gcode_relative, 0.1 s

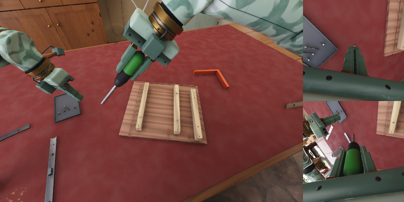R 492 13 1001, 0 64 -77, -9 -76 -64, 30. L 565 211 851, 1 -35 -94, -53 -80 30, 2. Base. Head -8 50. Camera 219 -10 1203, 64 -9 -77, -13 -99 0

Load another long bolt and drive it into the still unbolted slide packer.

T1 G91 G1 X-0.8 Y1.3 Z-0.3 A0.0 B0.0 C0.0 S20.3
T2 G91 G1 X-6.9 Y-8.0 Z2.1 A-2.4 B-2.5 C-5.4 S0.0
